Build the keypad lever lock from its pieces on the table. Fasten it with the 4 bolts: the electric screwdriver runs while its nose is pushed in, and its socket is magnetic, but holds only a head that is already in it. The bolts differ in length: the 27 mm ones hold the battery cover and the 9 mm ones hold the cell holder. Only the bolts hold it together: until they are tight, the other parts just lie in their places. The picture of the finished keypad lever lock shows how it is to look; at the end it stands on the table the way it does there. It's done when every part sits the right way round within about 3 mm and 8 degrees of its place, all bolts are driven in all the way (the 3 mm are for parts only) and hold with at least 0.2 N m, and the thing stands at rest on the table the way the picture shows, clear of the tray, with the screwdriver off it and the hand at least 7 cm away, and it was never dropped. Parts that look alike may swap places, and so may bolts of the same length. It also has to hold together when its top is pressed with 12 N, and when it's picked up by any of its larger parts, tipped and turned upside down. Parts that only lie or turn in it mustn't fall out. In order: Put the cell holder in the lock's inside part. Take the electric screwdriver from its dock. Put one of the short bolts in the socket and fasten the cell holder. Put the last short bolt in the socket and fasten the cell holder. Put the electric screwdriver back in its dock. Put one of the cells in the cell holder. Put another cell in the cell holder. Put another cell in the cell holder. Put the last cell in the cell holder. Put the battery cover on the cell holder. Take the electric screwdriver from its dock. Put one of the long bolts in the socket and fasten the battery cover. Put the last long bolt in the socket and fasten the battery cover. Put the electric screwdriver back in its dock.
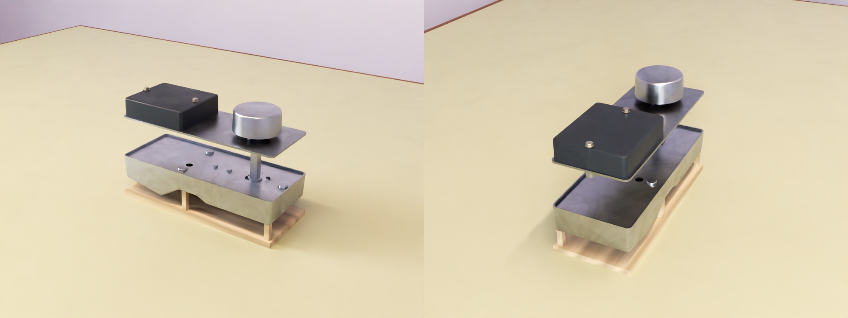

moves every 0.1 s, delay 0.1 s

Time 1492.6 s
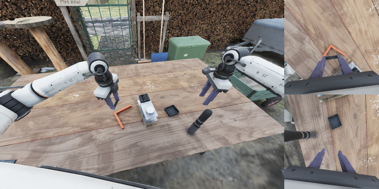C548 R592612344500600499510501600056e613548270 L467611339501600509518491598049e404563300 E509547

L544493526502480500500
L544495524502482500500
L543498521502484499500
L542502517502486499500
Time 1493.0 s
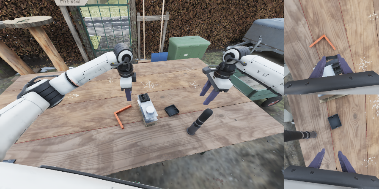C548 R592612344500600499510501600056e613547270 L489608351498599510485489598049e426560308 E509547

L539505514502488499500
L530509510502491499500
L520512506501494499500
L509512502
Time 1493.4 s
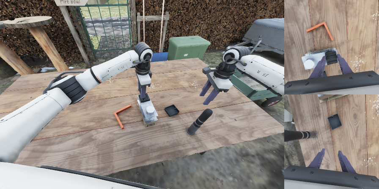C548 R592612344500600499510501600056e613548270 L502610355497599512472488595049e441559310 E509547

L502511500
L499508500
L499505500
hold
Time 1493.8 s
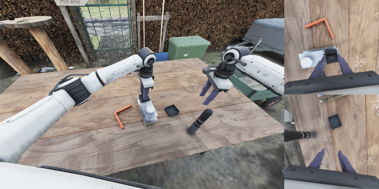C548 R592612344500600499510501600056e613548270 L503614355497599512470488595049e441561309 E509547

hold
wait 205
L500501500501500501500
L499502501
L499503500501500500500
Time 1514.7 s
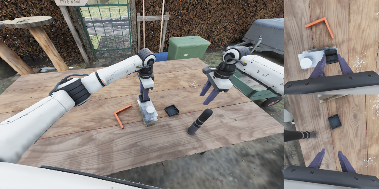C548 R592612344500600499510501600056e613548270 L503615355496599513471487595049e441561309 E509547

L499504500501500500500
L499505500
L500504500
L500503500498500499500
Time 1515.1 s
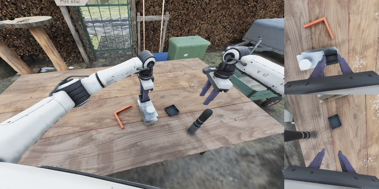C548 R592612344500600499510501600056e613548270 L503617355496599514471486595049e441562309 E509547

L500503500496500499500
L500502500495500498500
L500501500494500498500
L500502500494500498500
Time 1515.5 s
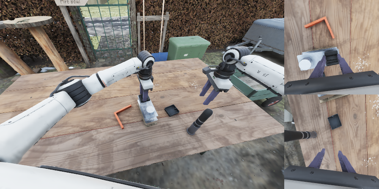C548 R592612344500600499510501600056e613548270 L503618355498600507471493595049e442562309 E509547

L500502501495500498500
L500503501
L500504501
L499504500
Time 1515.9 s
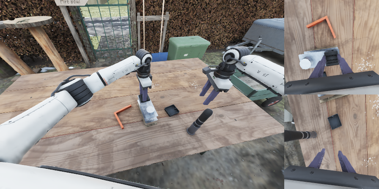C548 R592612344500600499510501600056e613548270 L503619356501600501470499596049e443561309 E509547

L499504500
hold
L499505499
hold
L500500500500500500500
hold
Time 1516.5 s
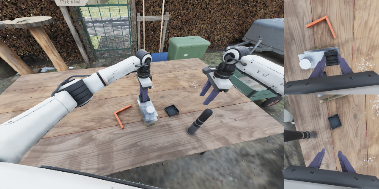C547 R592612344500600499510501600056e613548270 L503619356501600501470499596049e443562309 E509547

hold
hold
hold
hold
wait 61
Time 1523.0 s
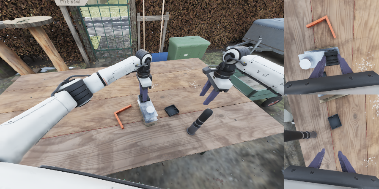C548 R592612344500600499510501600056e613548270 L503619356501600501470499596049e443562309 E509547

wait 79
L499500500500500501500
hold
hold
L499500500
hold
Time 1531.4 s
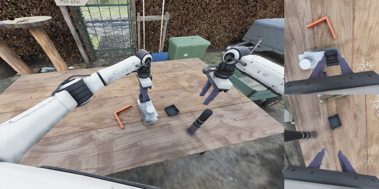C548 R592612344500600499510501600056e613548270 L502619356500600501470499596049e443561309 E509547

L499501500
hold
L500502501
hold
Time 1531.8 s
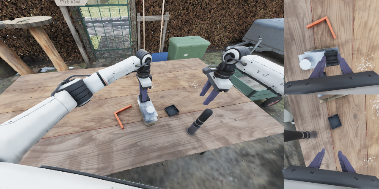C548 R592612344500600499510501600056e613548270 L502619356500600501470499596049e443561309 E509547

L500500500
hold
hold
hold
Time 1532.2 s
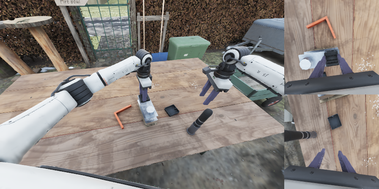C548 R592612344500600499510501600056e613548270 L502619356500600501470499596049e443561309 E509547

hold
hold
hold
hold
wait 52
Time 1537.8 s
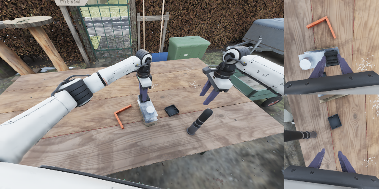C548 R592612344500600499510501600056e613548270 L502619356500600501470499596049e443561309 E509547

hold
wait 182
L499500500500500500514
L499500500500500500507
hold
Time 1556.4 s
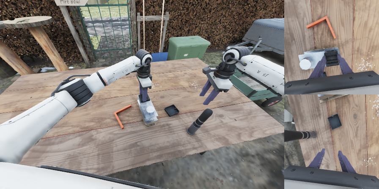C548 R592612344500600499510501600056e613548270 L502619356500600501470499596049e443561309 E509547

hold
hold
hold
hold
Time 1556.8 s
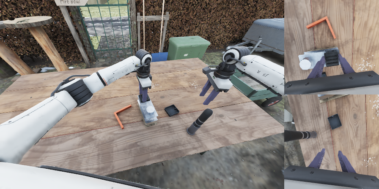C548 R592612344500600499510501600056e613548270 L502619356500600501470499596056e443561309 E509547

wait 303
L500499500
L501497500500500500460
L501495500500500499460
L502494500500500498460
L505496501501500496500
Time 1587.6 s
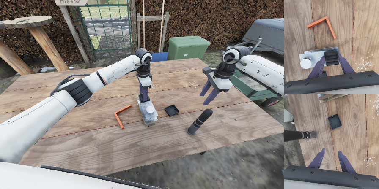C548 R592612344500600499510501600056e613548270 L503617356502600501470499596050e442561309 E509547

L508498503502500494464
L510500503502500493500
L510500503502500492500
L508501503502500493500
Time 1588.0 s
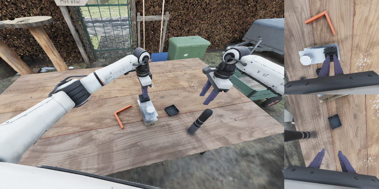C548 R592612344500600499510501600056e613548270 L507617357512599504470499596014e440563309 E509547

L506502502502500495500
L504502501501500497500
hold
L500501499
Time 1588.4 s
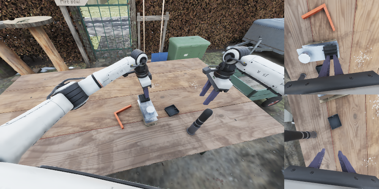C548 R592612344500600499510501600056e613548270 L508617357517598506470499596014e438564308 E509547

hold
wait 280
L500500501
hold
L501500501
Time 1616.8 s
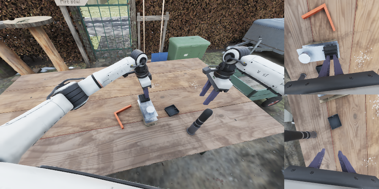C548 R592612344500600499510501600056e613548270 L508617357517598506470499596014e438564308 E509547

L501501501
L501502501
L501502500
L501502500
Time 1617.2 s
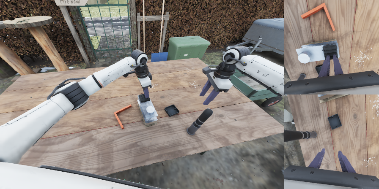C548 R592612344500600499510501600056e613548270 L509618358517598506470499596014e439564308 E509547

L500502500
L500502500
L500500500
hold
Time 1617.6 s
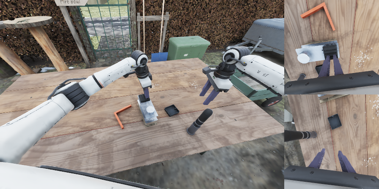C548 R592612344500600499510501600056e613548270 L509618358517598506470499596014e439565308 E509547

hold
hold
hold
hold
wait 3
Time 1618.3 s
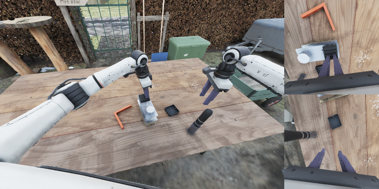C548 R592612344500600499510501600056e613548270 L509618358517598506470499596014e439565308 E509547

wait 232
L500501500
hold
L500502500
hold
L501501500
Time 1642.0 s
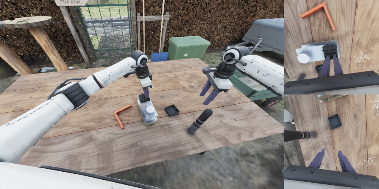C548 R592612344500600499510501600056e613548270 L509618358517598506470499596014e439565308 E509547

hold
L501501501
hold
L501501500
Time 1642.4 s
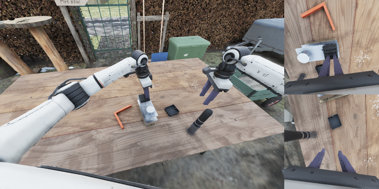C548 R592612344500600499510501600056e613548270 L509618358517598506470500596014e439564308 E509547

hold
hold
hold
hold
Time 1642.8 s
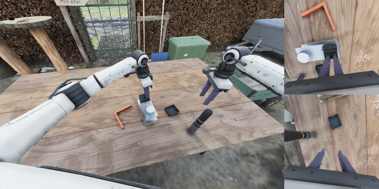C548 R592612344500600499510501600056e613548270 L509618358517598506470499596014e440564308 E509547

hold
hold
hold
hold
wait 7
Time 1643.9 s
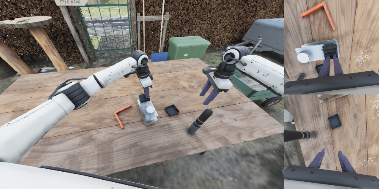C548 R592612344500600499510501600056e613548270 L509618358517598506470499596014e439564308 E509547

hold
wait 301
L500500500
L500499500
L501497500
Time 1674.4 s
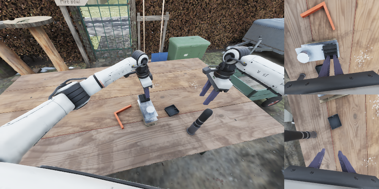C548 R592612344500600499510501600056e613548270 L509618358517598506470499596014e439564308 E509547

L501495500
L500493500
L499493500
L500495500
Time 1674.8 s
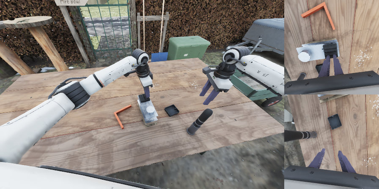C548 R592612344500600499510501600056e613547270 L509616358517598506470499596014e439563308 E509547

hold
hold
L500500500
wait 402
R496498500500502500500 L500497500
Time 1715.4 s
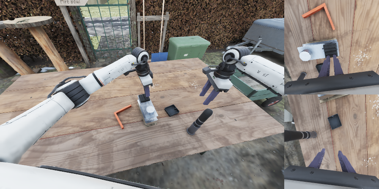C548 R592612344500600499510501600056e613548270 L510615358517598506470499596014e439563309 E509547

R491497500500505500500 L499494500
R482498501500512500500 L498488500500501500500
R472501501500519500540 L495482499500503501540
R463507503500525500540 L488476494499506502540
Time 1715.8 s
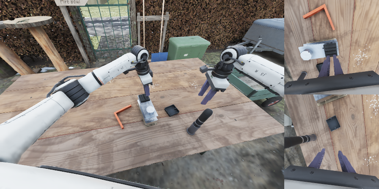C548 R586611344500600499523501597056e611548273 L509611358517598506472499596014e439561309 E509547

R458514505500531500540 L481473488499511502540
R456519505500534500540 L472473484500516503540
R456521505500534500540 L465473481499521504540e471485501
R460524504500532500522 L460477480499524505540e465477500
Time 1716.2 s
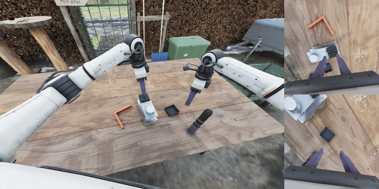C548 R568618346500600499565501576092e601553279 L499599352514599503491499600063e429555310 E509547

R466525503500528500500 L457481480500525506522e460471497
R475524502501521501500 L456485479500525505500e458468493
R485522502501514500500 L456489478500525505500e458471488
R493519500500507500500 L457497479500522505500
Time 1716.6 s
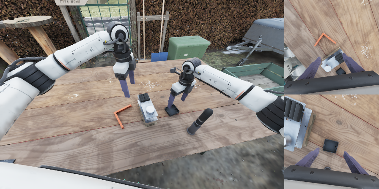C548 R555629347499600499590501544104e593558282 L478590342505600500533498594093e410542307 E509547

R497514500 L461505481500518504500
R500509500 L470511486500513503500
R500504500 L480513491500509502500
R500502500 L489513495
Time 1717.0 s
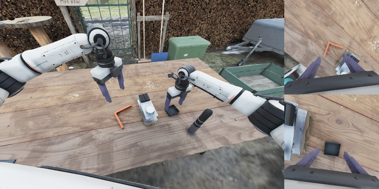C548 R554634347499600499591501542104e592561282 L465595335501600501553499585093e398544301 E509547

L496511498
L499508500
L500505500
L500503500
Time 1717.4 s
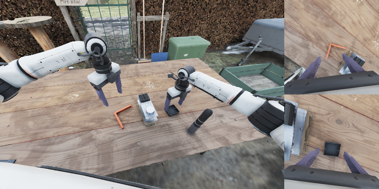C548 R554634347499600499591501543104e592561282 L463598335500600500554500584093e397545300 E509547

L500501500500501500500
hold
hold
hold
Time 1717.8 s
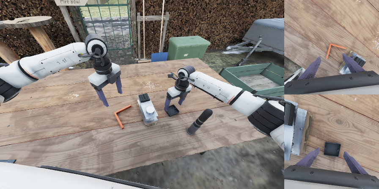C548 R554634347499600499590501543104e592561282 L463599335500600500554500584093e397545300 E509547

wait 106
R500504500
R501509500500501500490
R501516500
R501522501
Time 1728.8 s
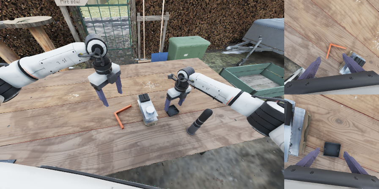C548 R554638347499600499591501542104e591562282 L463599335500600500554500584093e397545300 E509547

R501521501
R501517499
R500511499
R500506500
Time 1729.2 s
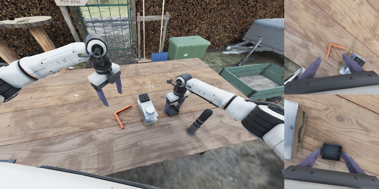C548 R555646347499600499591501542094e589566282 L463599335500600500554500584093e397545300 E509547

hold
hold
R500500500500500500482
hold
hold
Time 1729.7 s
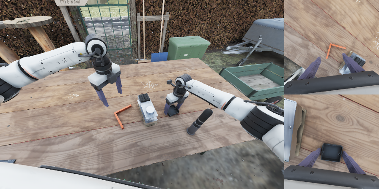C548 R555646347499600499591501542092e589566282 L463599335500600500554500584093e397545300 E509547

hold
hold
hold
hold
R500500500500500500496
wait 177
R500499500 L500500500500499500500
R500497500 L501500500499498498500
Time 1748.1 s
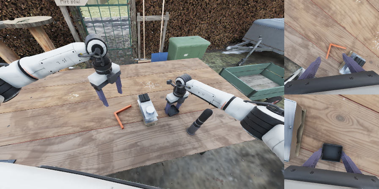C548 R555646347499600499591501542079e589566282 L463599335500600500554500584093e397545300 E509547

R500494500 L501500499497496494500
R500488500501499501500 L501500497495492489500
R499480500501498502500 L503500496492489485500
R498472500502495505500 L504500495488486480500
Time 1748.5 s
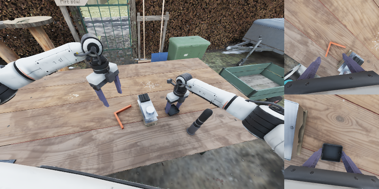C548 R554642347498600500590502543079e592564281 L464599334513599495546499589093e392547296 E509547

R495465500504491509500 L505499494486484477500e477507479
R491458499507486513500 L505498494484483477500
R486453497509482516500 L505497495481484477500
R479453494512480519500 L504497496480485477500
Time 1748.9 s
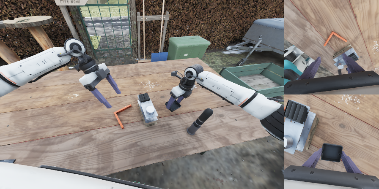C548 R551625347482598507581510558079e603559276 L466597332548586480524509597093e384551287 E509547

R473456491515479520500 L503497495479486478500
R471460487518479520500 L503496495477487479500
R470463485520479520500 L502496495476489479500
R467467485522480519500 L502496495475491479500
